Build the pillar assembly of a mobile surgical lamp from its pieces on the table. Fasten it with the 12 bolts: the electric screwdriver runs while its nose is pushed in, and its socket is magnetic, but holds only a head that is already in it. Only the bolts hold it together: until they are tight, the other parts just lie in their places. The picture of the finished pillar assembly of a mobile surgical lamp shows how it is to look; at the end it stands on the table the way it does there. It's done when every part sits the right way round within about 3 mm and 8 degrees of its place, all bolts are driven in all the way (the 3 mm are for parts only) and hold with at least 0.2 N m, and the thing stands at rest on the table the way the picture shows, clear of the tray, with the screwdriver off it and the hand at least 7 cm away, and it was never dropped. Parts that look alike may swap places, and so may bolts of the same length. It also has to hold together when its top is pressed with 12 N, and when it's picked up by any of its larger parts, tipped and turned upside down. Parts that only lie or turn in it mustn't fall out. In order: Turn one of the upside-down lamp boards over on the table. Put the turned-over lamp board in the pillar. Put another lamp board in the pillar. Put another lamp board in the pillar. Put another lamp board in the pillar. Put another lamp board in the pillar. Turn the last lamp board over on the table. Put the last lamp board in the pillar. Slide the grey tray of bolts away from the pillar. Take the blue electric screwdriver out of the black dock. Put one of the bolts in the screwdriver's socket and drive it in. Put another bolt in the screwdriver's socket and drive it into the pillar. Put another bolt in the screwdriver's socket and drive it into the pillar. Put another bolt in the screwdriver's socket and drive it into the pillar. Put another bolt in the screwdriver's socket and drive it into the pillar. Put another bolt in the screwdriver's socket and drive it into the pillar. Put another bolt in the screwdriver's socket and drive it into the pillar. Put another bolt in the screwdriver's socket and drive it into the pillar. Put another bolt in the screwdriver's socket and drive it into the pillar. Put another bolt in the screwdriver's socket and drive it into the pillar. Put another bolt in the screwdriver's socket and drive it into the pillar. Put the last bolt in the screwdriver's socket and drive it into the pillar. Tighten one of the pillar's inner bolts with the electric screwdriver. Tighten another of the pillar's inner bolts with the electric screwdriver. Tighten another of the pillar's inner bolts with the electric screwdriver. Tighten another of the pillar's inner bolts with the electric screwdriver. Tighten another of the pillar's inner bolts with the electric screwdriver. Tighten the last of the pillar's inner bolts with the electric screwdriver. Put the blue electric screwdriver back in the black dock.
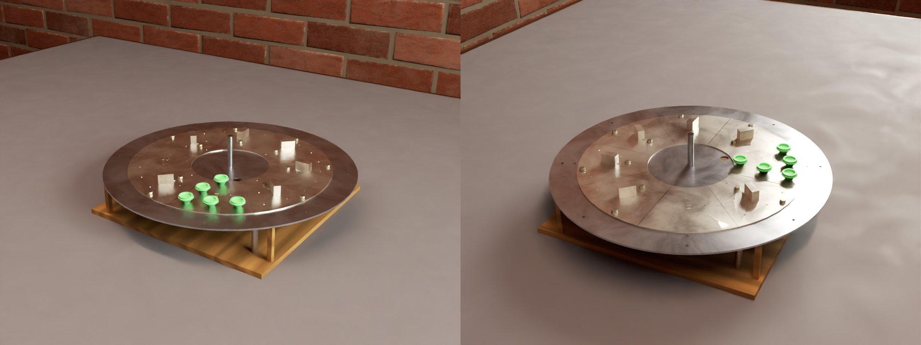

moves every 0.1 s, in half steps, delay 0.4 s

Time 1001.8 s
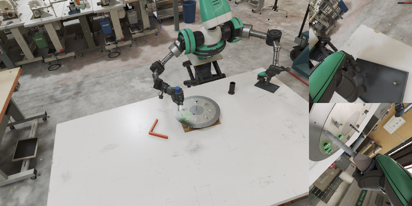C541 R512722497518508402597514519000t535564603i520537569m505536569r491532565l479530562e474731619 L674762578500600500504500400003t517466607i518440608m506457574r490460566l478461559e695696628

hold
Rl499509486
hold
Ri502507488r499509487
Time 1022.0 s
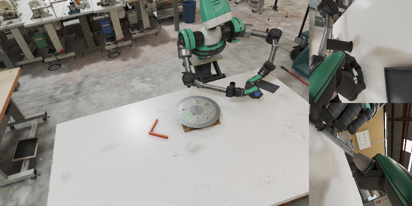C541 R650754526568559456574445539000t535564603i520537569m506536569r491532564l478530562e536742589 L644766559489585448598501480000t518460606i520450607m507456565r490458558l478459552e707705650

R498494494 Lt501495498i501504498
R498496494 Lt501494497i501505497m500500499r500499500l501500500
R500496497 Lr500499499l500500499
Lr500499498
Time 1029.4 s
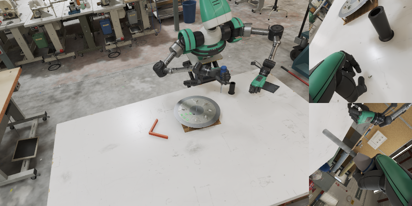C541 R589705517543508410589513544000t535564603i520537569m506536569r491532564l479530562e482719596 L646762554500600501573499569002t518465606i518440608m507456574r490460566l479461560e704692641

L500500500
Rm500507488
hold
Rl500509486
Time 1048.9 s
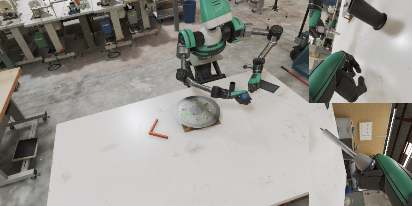C541 R613732490556552436583462541000t535564603i520537569m506536569r491532564l478530562e523727579 L650763557525592471563507577002t517465607i518440608m506457574r491460566l478461560e708700652

R431480482482508510500 L520498517504428507500
R432478481482508510500r499510490 L520500517501426507500
R433478482482510510500e458490509 L520500517501426507500
R433480482481510511500 L519502520499428508500e482510466
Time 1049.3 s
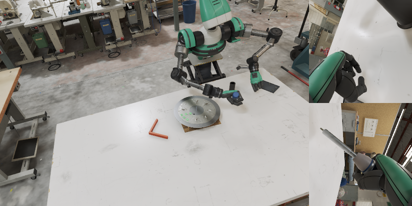C541 R600728486548547426587472540000t535564603i520537569m506536569r491532564l478530562e515726580 L654762561529595488521506598002t517465607i518440608m506457574r491460566l478461560e706703649

R431478482481510511500 L521500522498428507500e482502466
R431476482482510510500 L521498522497428505500
R431478479484510508500l500509486 L519500520494426505500
R432480481482508510500 L519502520494426505500e480516475
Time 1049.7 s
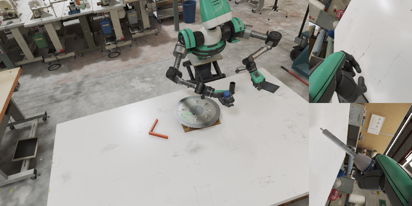C541 R585724482540538417592484537000t535564603i520537569m506536569r491532564l478530562e506725582 L658762565525597503467506594002t517465607i518440608m506457574r491460566l478461560e703707643

R431480479482508510500i501507488 L522502521493428504500
R431478479482510510500 L521500522491428505500e489492478
R431480479482510510500m499507488 L521502522491428505500e494460471
R432480478482510510500 L521498519491428505500e494442471
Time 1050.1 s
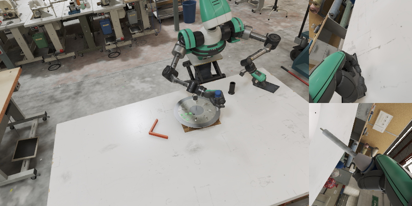C541 R570719477532528410595495532000t535564603i520537569m506536569r491532564l478530562e499724585 L662762569516598509423507564002t517465607i518440608m506457574r491460566l478461560e700709638

R434484477486508509500r499510490 L521496519491428505500e493446479
R438494479488506507500 L521496522491428505500e497458487
R447506479491506505500 L519498523492432506500e499464493
R462518482495504504500m500506488 L517500520494440505500e500466497
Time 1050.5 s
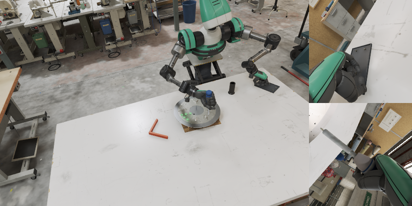C541 R553714471523515404597508524000t535564603i520537569m505536569r491532564l478530562e494723588 L667763574507600507401506509002t517465607i518440608m506457574r491460566l478461560e697704632

R478518489 L513496515495452504500e500468500
R490522498 L509498514497464503500e500476500
R498514501 L505498509498480501500
R501502502500502500500m501507488
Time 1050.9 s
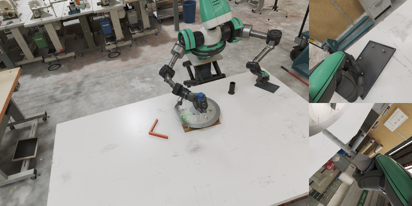C541 R541715466519509402597513520000t535564603i520537569m505536569r491532564l478530562e494723588 L671763578501600502408502460002t517465607i518440608m506457574r491460566l478461560e697696630

hold
R498496501
Ri501506487
hold
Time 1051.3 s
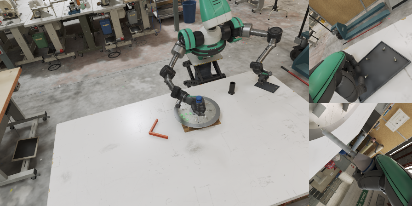C541 R540719466519508402597513520000t535564603i520537569m505536569r491532564l478530562e495724588 L672762580500600500416500445002t517465607i518440608m506457574r491460566l478461560e697693630

hold
hold
hold
Rm500506488
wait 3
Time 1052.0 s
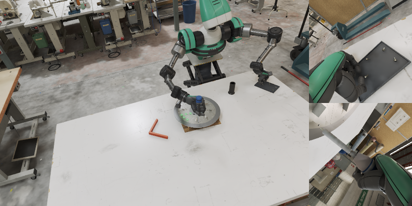C541 R540719466518508402597514519000t535564603i520537569m506536569r491532564l478530562e495724589 L672762580500600500416500445002t517465607i518440608m506457574r491460566l478461560e697693630

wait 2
R500500503
R501502504
R501502504l501509487
R500502503m499507488
R500502503
R500502503
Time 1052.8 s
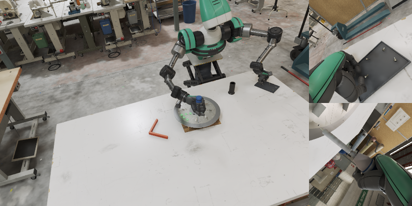C541 R540719466518508402597514519000t535564603i520537569m506536569r491532564l478530562e494724589 L672762580500600500416500445002t517465607i518440608m506457574r491460566l478461560e697693630

hold
R500498500l500509487
hold
R503498500m500506488
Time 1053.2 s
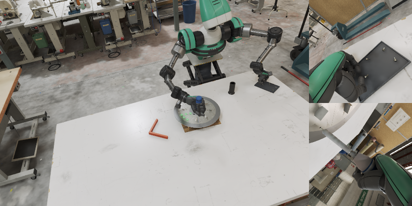C541 R540720467518508402597514519000t535564603i520537569m505536569r491532564l479530562e494725589 L672762580500600500416500445002t517465607i518440608m506457574r491460566l478461560e697693630

hold
R500498503
Ri500507487
R498500501m501507488
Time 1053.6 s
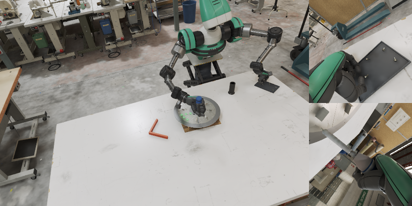C541 R540720466518508402597513519000t535564603i520537569m505536569r491532564l478530562e495725589 L672762580500600500416500445002t517465607i518440608m506457574r491460566l478461560e697693630

hold
hold
hold
hold
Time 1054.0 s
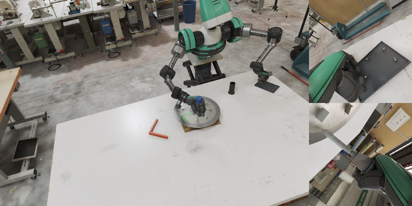C541 R540720467518508402597514519000t535564603i520537569m505536569r491532564l478530562e494725589 L672762580500600500416500445002t517465607i518440608m506457574r491460566l478461560e697693630

hold
Ri501506487
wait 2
Rm500506488
R500500500
hold
R501500502
R501500502
hold
R500500500
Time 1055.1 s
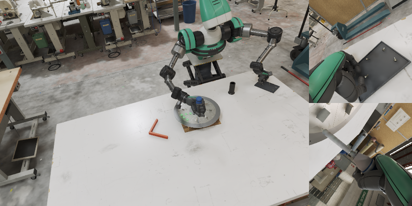C541 R540721466518508402597513519000t535564603i520537569m506536569r491532564l478530562e495725589 L672762580500600500416500445002t517465607i518440608m506457574r491460566l478461560e697693630

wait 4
Rm499507488
hold
R500504500
R500508500
R500510500
R500512497i501506487m500507488r499510491
hold
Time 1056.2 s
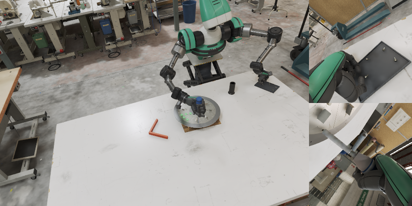C541 R540721466518509402597514519000t535564603i520537569m505536569r491532564l478530562e495725589 L672762580500600500416500445002t517465607i518440608m506457574r491460566l478461560e697693630

R500510500
R500510500m501507488
hold
hold
